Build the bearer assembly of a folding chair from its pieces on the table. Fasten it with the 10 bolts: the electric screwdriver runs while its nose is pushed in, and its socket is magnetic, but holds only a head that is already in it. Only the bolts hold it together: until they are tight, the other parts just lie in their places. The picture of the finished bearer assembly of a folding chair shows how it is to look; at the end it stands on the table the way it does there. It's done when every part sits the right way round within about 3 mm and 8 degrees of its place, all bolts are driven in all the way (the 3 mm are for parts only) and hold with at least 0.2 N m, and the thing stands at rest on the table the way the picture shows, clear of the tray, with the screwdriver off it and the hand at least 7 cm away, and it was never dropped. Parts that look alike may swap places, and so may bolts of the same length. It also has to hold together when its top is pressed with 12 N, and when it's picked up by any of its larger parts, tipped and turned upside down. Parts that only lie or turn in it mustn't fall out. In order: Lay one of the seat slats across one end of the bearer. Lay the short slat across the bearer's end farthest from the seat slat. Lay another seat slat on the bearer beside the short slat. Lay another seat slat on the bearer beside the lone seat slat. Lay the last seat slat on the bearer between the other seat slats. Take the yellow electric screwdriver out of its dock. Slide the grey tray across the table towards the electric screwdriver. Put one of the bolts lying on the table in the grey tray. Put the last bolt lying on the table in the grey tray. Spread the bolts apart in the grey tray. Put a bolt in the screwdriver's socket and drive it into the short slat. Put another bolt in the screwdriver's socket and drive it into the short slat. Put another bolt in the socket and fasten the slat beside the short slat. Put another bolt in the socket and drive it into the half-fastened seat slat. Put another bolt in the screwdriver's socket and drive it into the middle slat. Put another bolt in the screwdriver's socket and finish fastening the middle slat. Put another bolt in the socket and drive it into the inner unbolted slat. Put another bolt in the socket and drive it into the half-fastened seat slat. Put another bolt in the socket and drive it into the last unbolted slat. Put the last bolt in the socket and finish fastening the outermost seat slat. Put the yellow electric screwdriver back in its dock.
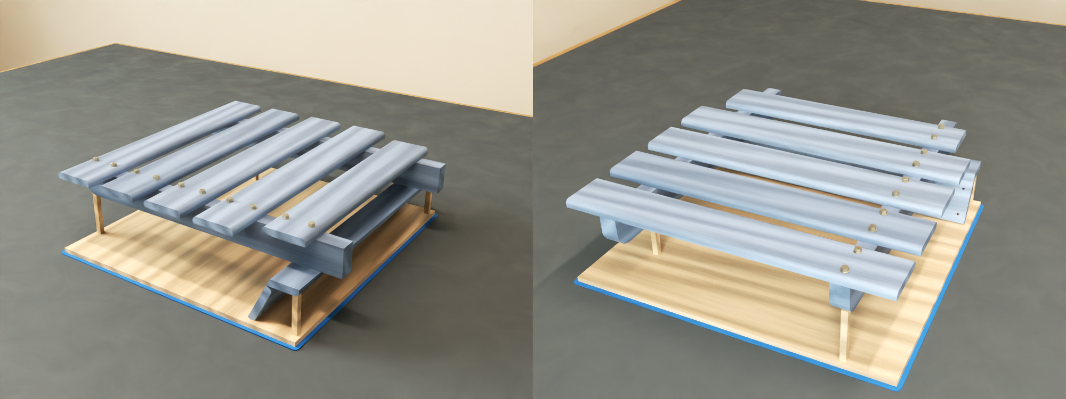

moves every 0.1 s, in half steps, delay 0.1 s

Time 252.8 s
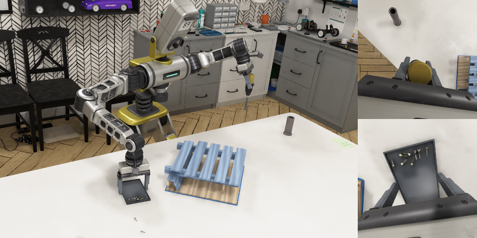C526 R476738574500600500407500462096e423662615 L609670713538591484460501408036e601641790

R470498563
R470498563502498500500
R470498563502498500500
R468494563
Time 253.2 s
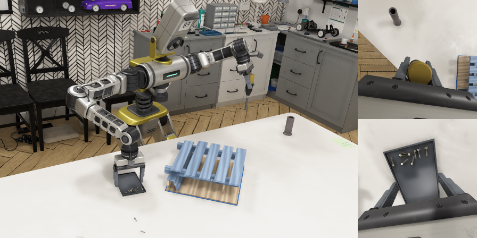C526 R470738587500600499408500460096e412662622 L609670713538591484460501408036e601641790

R470492563502498500500
R472492561
R476494561500498500500
R476494559500498500500
